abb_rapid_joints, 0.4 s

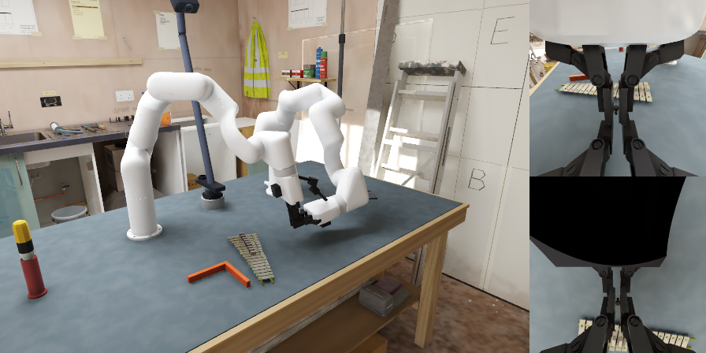R joints 68 21 -28 115 27 39 127, 468 52 113, 5 20 -98, 97 -26 -1, 6. L joints 22 41 -20 116 83 95 -157, 471 70 74, -26 -95 -19, -97 26 0, 12. Camera 1304 -710 613, -75 58 -31, 61 79 -2
T_ROB_R: MoveAbsJ [67.8,21.3,-28.2,115.0,27.2,38.8,127.1], vmax, fine, tool0;
T_ROB_R: g_MoveTo 6.1;
T_ROB_L: MoveAbsJ [21.9,40.7,-20.1,115.6,82.9,95.2,-156.5], vmax, fine, tool0;
T_ROB_L: g_MoveTo 12.0;

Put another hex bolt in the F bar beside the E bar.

T_ROB_R: g_MoveTo 0.0;
T_ROB_L: MoveAbsJ [20.7,41.2,-20.6,114.9,81.8,96.2,-156.7], vmax, fine, tool0;
